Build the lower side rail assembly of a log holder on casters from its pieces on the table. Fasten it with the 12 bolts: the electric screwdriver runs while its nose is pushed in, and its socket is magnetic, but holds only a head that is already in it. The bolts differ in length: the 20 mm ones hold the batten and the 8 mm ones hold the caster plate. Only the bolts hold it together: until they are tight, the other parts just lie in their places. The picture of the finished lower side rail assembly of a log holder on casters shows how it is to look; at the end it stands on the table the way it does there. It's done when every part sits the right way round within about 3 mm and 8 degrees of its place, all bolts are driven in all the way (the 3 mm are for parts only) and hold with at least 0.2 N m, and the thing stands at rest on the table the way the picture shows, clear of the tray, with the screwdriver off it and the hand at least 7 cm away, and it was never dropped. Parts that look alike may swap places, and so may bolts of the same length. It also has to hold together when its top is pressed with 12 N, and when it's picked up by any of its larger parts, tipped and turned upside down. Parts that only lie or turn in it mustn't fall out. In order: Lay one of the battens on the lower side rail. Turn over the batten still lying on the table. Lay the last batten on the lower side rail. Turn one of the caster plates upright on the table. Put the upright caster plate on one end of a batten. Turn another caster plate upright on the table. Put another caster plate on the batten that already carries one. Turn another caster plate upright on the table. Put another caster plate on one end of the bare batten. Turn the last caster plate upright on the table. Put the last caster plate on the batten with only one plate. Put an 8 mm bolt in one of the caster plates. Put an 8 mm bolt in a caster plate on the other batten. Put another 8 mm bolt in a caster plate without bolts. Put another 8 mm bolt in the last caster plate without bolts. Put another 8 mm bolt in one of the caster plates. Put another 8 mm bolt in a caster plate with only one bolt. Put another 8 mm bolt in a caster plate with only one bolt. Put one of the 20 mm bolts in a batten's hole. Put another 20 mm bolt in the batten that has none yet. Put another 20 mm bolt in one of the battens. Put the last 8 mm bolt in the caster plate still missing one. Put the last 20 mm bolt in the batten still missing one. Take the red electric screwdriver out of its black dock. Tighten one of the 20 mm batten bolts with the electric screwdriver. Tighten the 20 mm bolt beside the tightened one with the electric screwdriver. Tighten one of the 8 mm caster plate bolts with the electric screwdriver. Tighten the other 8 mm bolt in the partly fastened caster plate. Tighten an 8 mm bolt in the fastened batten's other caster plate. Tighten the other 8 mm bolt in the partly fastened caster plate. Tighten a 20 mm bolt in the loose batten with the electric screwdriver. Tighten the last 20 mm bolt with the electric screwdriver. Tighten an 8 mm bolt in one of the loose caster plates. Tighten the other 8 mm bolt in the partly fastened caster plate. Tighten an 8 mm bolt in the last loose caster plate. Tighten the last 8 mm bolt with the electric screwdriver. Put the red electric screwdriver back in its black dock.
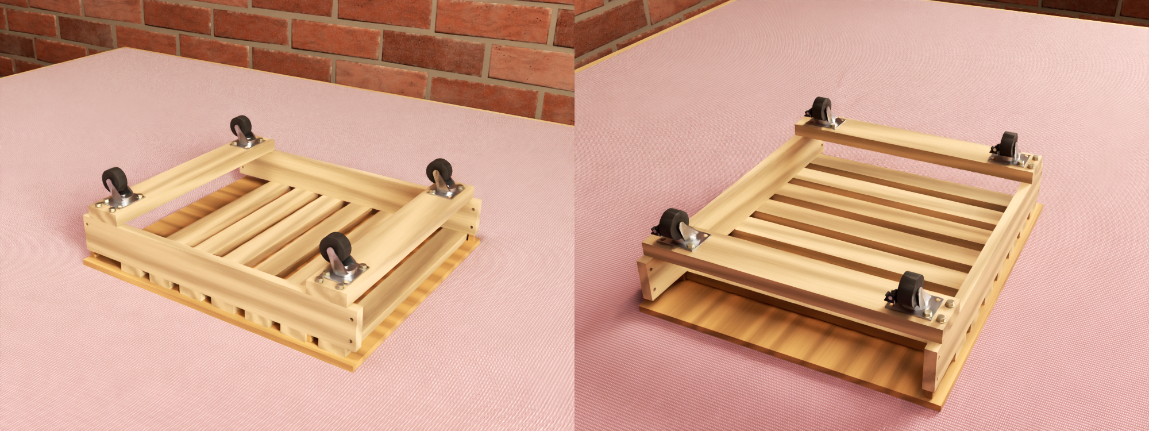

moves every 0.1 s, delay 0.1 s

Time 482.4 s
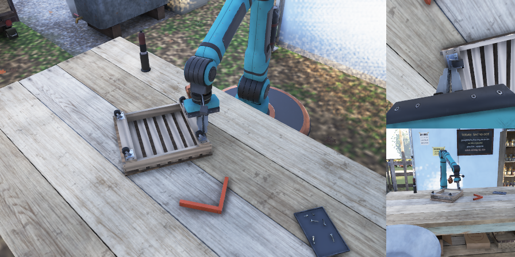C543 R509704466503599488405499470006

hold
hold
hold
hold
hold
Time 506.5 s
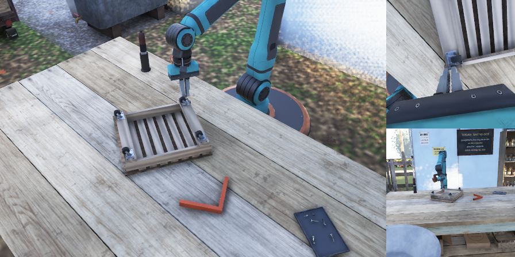C543 R492701515505598483405500470006

hold
R500499500
hold
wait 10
R501500500
R502501498
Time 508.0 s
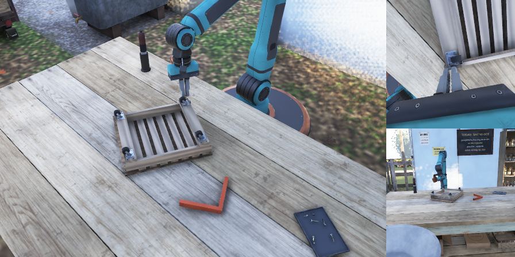C543 R492701515505598483405500470006

R503502497
R503502497
R502501498
R501501499
hold
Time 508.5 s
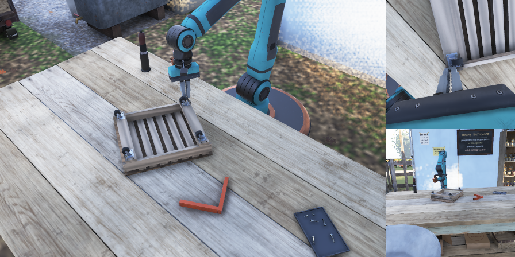C543 R493703514505598483405500470006

R501501500
hold
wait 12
R500500500
R500501500
R500502501
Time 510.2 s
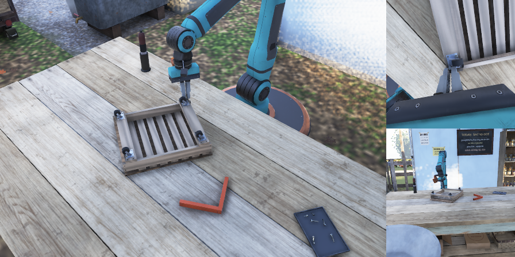C543 R493703514505598483405500470006

R501501501
R501501501
R501501501
hold
R500501501
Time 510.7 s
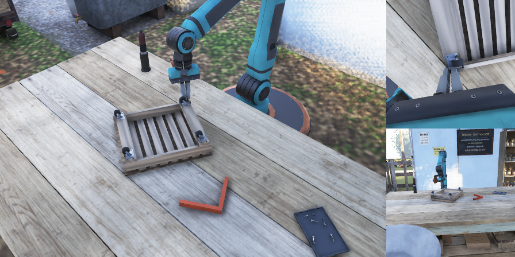C543 R493704514505598483405500470006

R500501501
R500502501
R501502501
hold
R501501501
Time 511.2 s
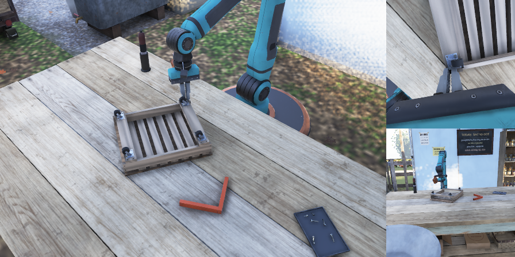C543 R493705514505598483405500470006

hold
hold
hold
hold
hold
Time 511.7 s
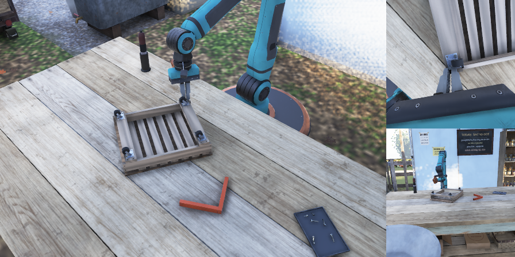C543 R493705514505598483405500470006

hold
hold
hold
hold
hold
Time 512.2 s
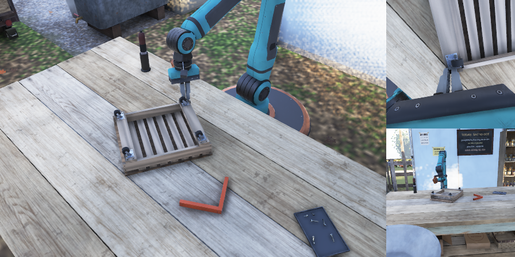C543 R493705514505598483405500470006

hold
R501501501498500499500
R501500501495500498500
R501499501493500497500
R500499501492500497500
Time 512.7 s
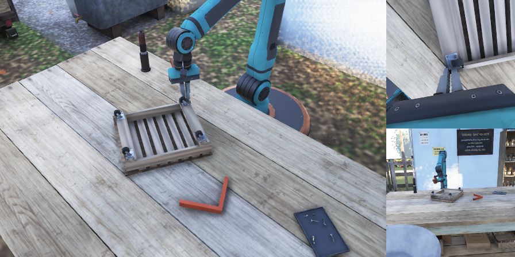C543 R493705514507597479405500470006

R500499501494500498500
hold
R500499501499500500500
R501499501500500500504
hold
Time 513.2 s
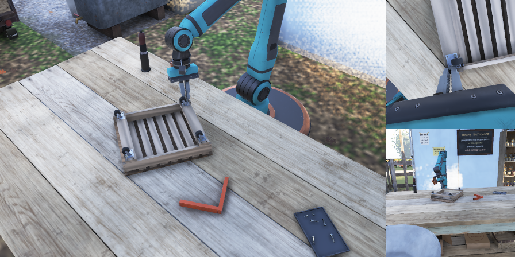C543 R493705514509596472405500470006

hold
hold
hold
R500498501
R500496502
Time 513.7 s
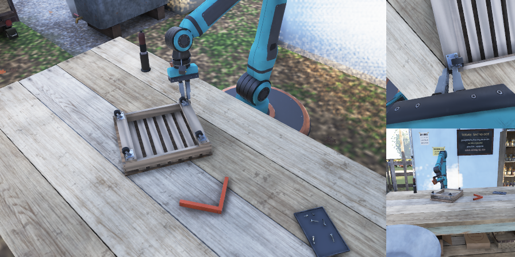C543 R493705514509596472405500470010

R500494503
R499492504
R499491505
R499491505
hold
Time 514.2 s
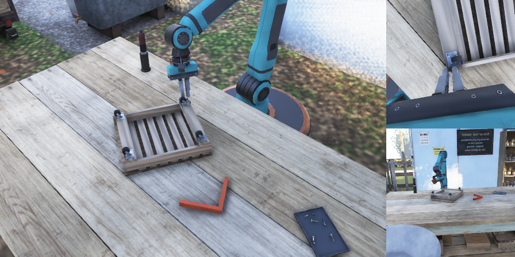C543 R492702516509596472405500470010

R500496502
hold
hold
hold
hold
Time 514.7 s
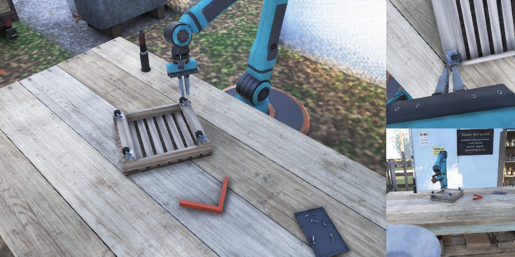C543 R492701516509596472405500470010

hold
hold
hold
hold
hold
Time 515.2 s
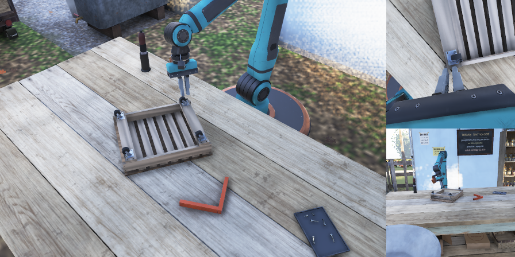C543 R492701516509596472405500470010

hold
hold
hold
hold
hold
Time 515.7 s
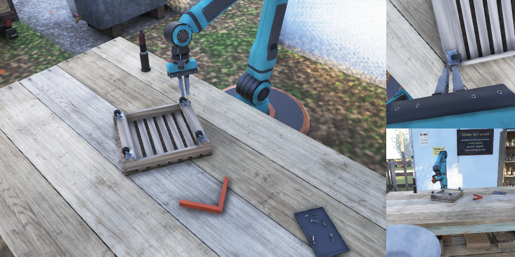C543 R492701516509596472405500470010

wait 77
R501497500
R501494500
R502490498500499501500
R504486495501498503500
R512481486503495505500
R520477476505493506500
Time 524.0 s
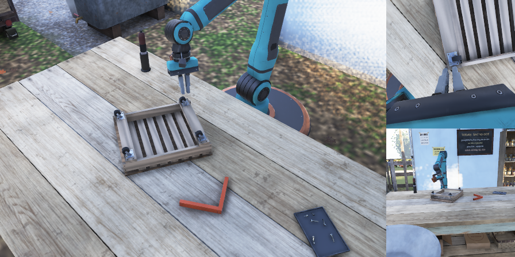C543 R494697514507596474406498467010

R527475466507491508500
R532476458508489509500
R536481453508489510500
R538486451507489509500
R538491450507489509500
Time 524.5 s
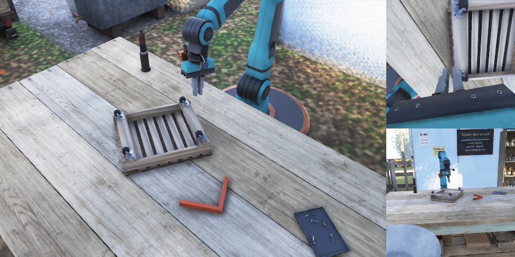C543 R508687495496599487413490452010

R538493449507488509500
R538496449508488509500
R538498450508488509500
R538499450508489509500
R538500451507489509500
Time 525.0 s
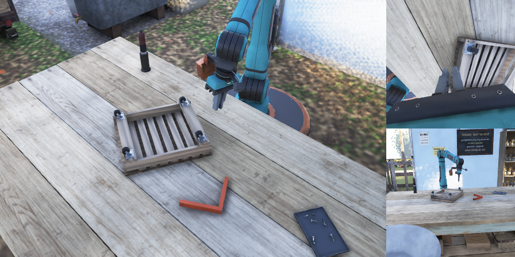C543 R524685471482598498425485435010

R538500450507488509500
R538500451507488509500
R538499450508488509500
R537499451508489510500
R537499451508489510500
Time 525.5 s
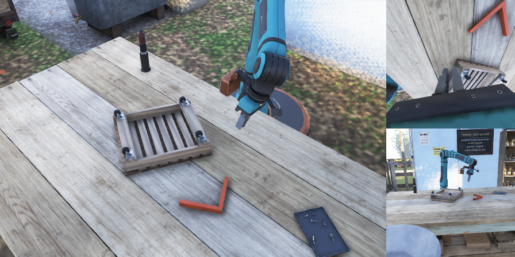C543 R542686448467594506441485421010

R537499451507489509500
R537500451507489509500
R537501451507489509500
R537503451508489510500
R536505452508488510500
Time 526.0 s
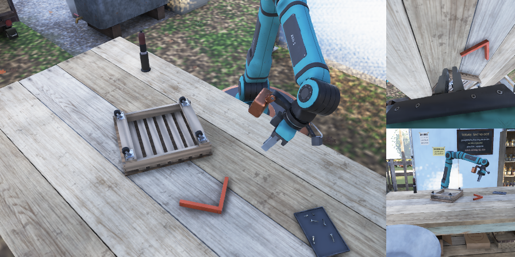C543 R558686425451587511458488410010

R535510453508488509500
R535515454508489509500
R533523456507489509500
R531530459507489510500
R527535464507488510500
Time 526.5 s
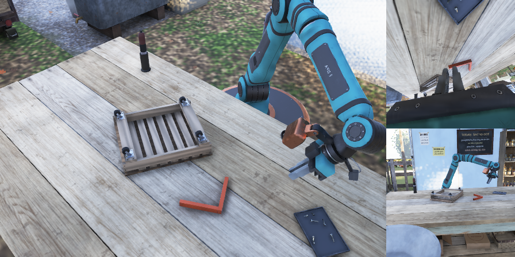C543 R574695403437577511476495403010

R524538469508488510500
R518536476508488510500
R514530482508489510500
R509522489507490509500
R507516493506491508500
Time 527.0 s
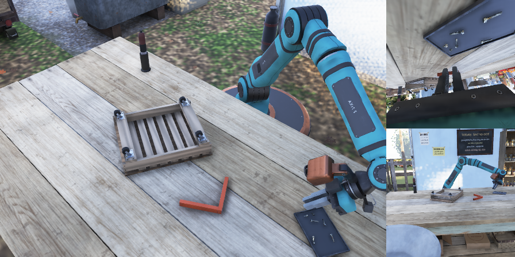C543 R582710392424564508494506400010

R504512496505492506500
R502509498503494504500
R500506500
R500504501500499501500
R500502501
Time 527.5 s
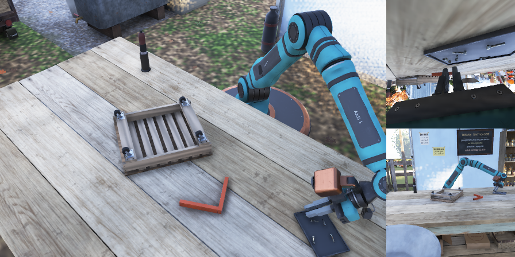C543 R583715390420559505502511401010

hold
R500499501500500500500
hold
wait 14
R500500501492502500500
R500502502484505500500
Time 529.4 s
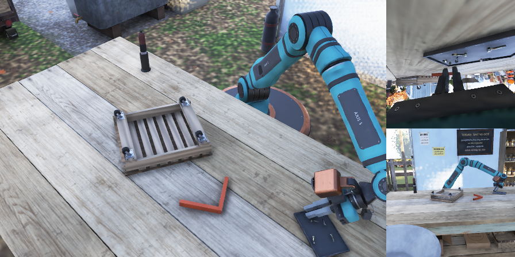C543 R583716390419559504501509400010

R500503502481505500500
R501504502486504500500
R501503501492502500500
R500502502
R500501502
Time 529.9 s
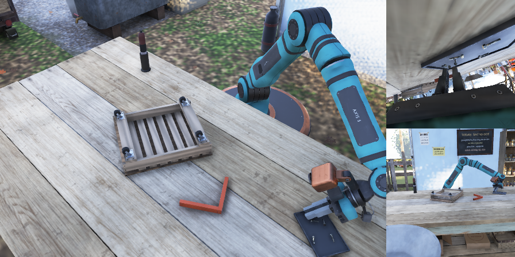C543 R583718390419559497495489401010

R500500501
hold
R500500501
hold
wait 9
R500499501500500500497
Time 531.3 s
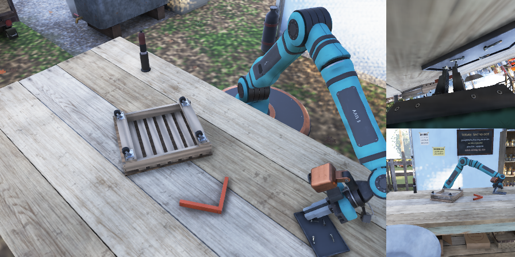C543 R583719390419559497495490401010

hold
hold
hold
hold
R500499501500500500497
hold
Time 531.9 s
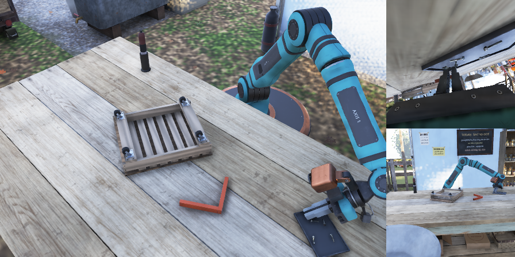C543 R583719390419559498496490401006

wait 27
R500497501
R499495501
R499491504499501498500
R497488508498503497500
R494485517496505495500
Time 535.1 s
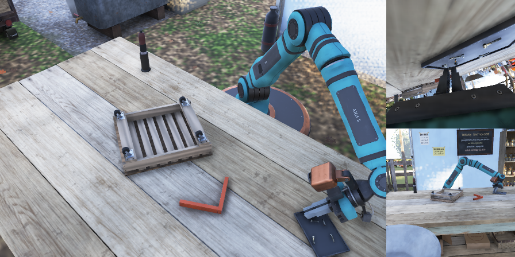C543 R583717391420560498494489401006

R490483527495508492500
R486480539493511489500
R482478548492513487500
R480479554491514487500
R478481556492514486500
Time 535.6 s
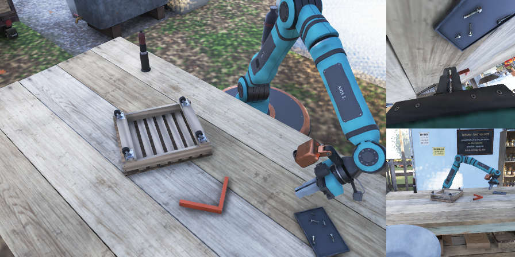C543 R577709409431572503475481405006

R476485556492514486500
R473488556492515486500
R472491556492515486500
R471492556492515486500
R470493554492514486500
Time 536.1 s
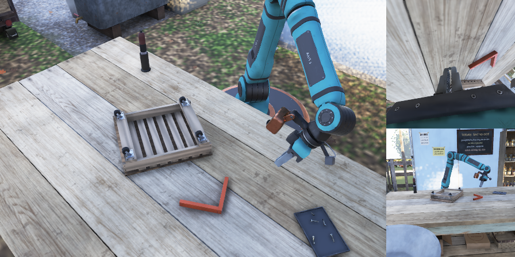C543 R565704434450586506450476417006

R468494553492514486500
R466494552492514486500
R464493550492515486500
R461493548491515486500
R458494545491514486500
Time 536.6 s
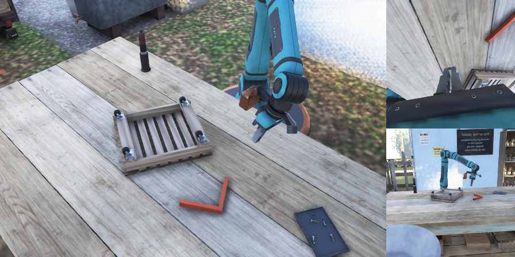C543 R549702457471596502427480434006

R454495540492514486500
R451494534492514487500
R446493525492515487500
R443491517492515487500
R444490507492514487500
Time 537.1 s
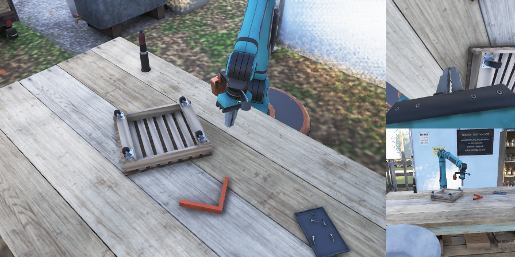C543 R526699472493599493411490455006

R450490498493512489500
R460493492494510491500
R470497490496507494500
R481503491497505496500
R491507493
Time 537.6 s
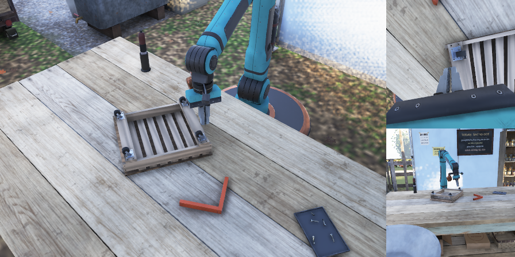C543 R509698469505599484405500469006

R497508496
R500507497
R501505499
R501504499
hold
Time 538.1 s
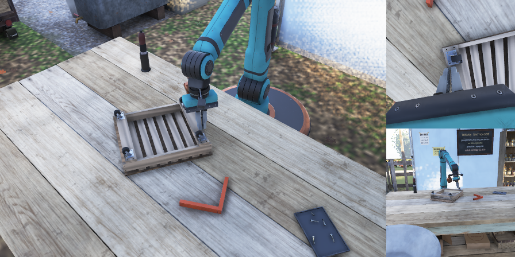C543 R508701467505599484405500470006

hold
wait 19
R501500499
R501501497
R502502496
R502502497
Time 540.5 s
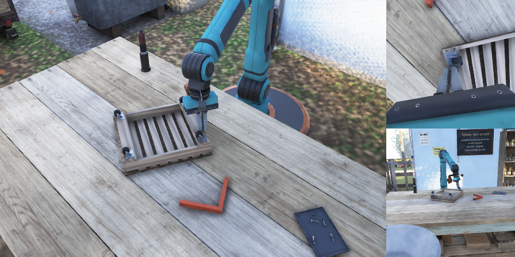C543 R508702466505599484405500470006

R502501498
R501501499
R500501500
hold
R500500501
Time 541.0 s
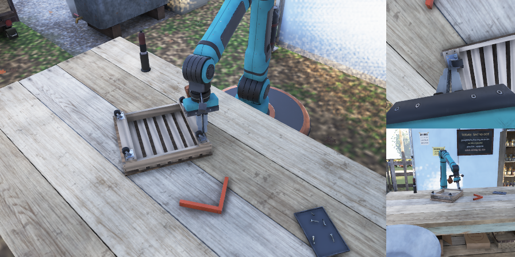C543 R508703465505599484405500470006

hold
R501500501
hold
hold
hold
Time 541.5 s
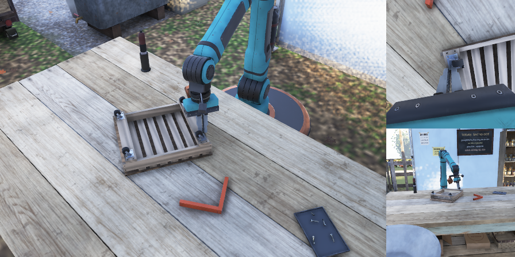C543 R509703465505599484405500470006

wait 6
R500499501
hold
R499500502
R500501502
R500502501
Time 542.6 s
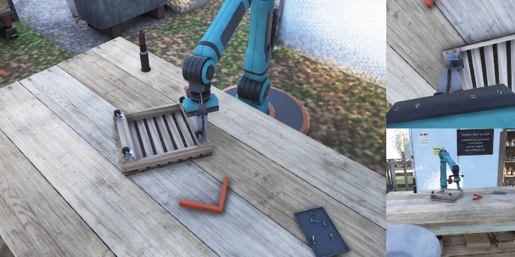C543 R508704466505598484405500470006

R500501501
hold
hold
hold
hold
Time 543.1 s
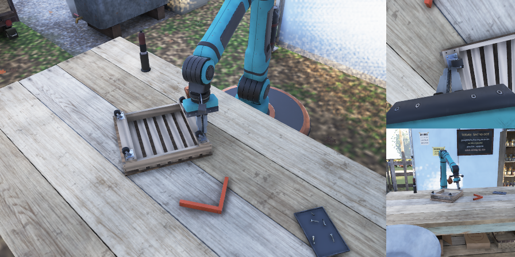C543 R508704466505598483405500470006

R500501501
hold
hold
hold
hold
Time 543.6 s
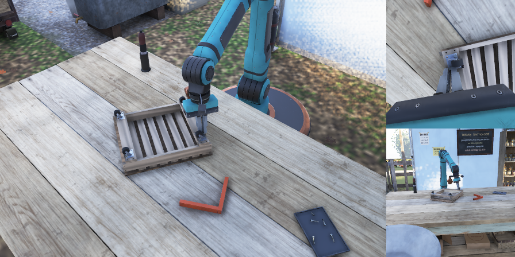C543 R508705466505598484405500470006

R501498501
hold
hold
hold
hold
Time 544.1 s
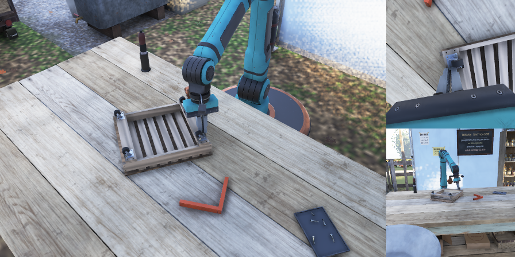C543 R508705466505599484405500470006

hold
hold
hold
hold
hold
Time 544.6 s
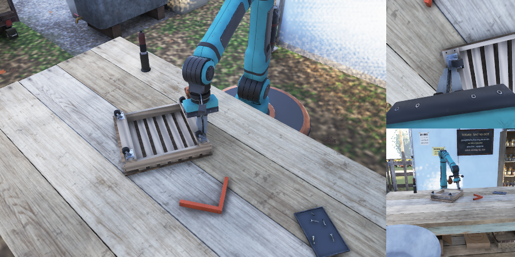C543 R508704466505599484405500470006

R500499501
R500500501
R500501501
R500501501
R500501501
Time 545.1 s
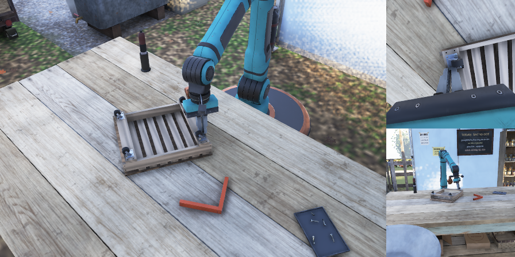C543 R508705466505598483405500470006

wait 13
R501501501499500500500
R501500501496500499500
R501500501493500498500
R500499502492500497500
R499499502492500498500
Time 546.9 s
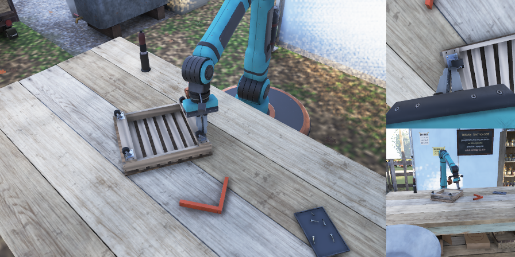C543 R508705466507597478405500470006

hold
R500499501
hold
R500499501500500500504
hold
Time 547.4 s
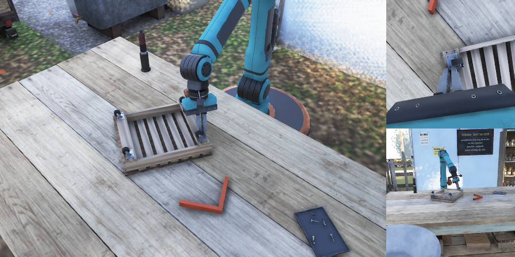C543 R508705466508596472405500470006

hold
hold
hold
R500497502
R500495503
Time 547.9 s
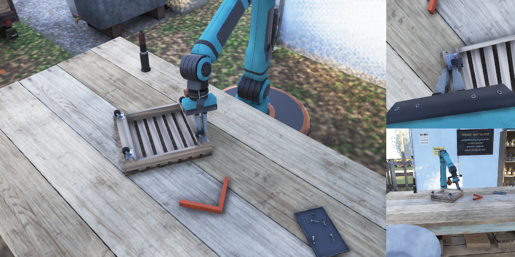C543 R508705466508596472405500470010

R500492504
R499491505
R499491506
R499492505
hold
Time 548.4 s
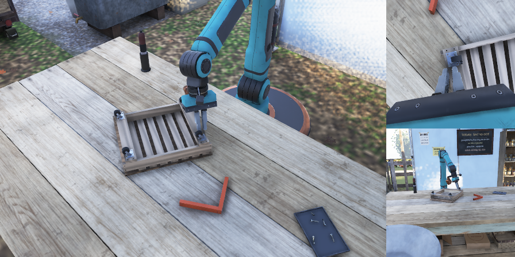C543 R508702468508596472405500470010

hold
R500499501
hold
hold
hold
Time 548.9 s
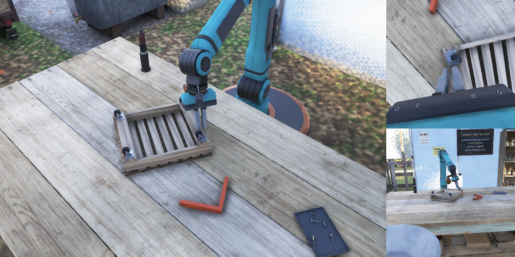C543 R507701468508596472405500470010

hold
hold
hold
hold
hold
